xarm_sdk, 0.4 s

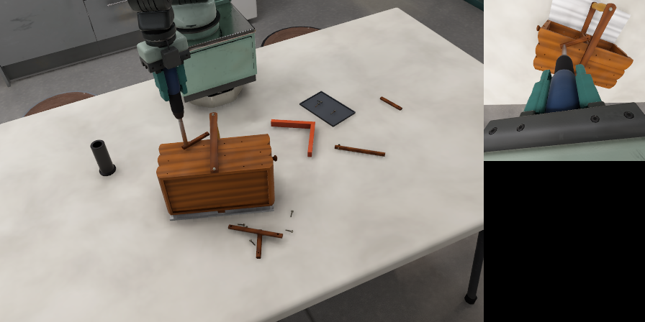R 389 -197 319, 7 0 -100, -16 99 -1, 34. Camera 1240 -337 920, -67 22 -70, 39 92 -8
arm.set_servo_cartesian([389.1, -197.2, 319.4, -179.4, 4.2, -170.6])
arm.set_gripper_position(307)

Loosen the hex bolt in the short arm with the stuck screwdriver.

arm.set_servo_cartesian([388.8, -197.3, 319.4, -179.4, 4.0, -170.6])
arm.set_gripper_position(0)
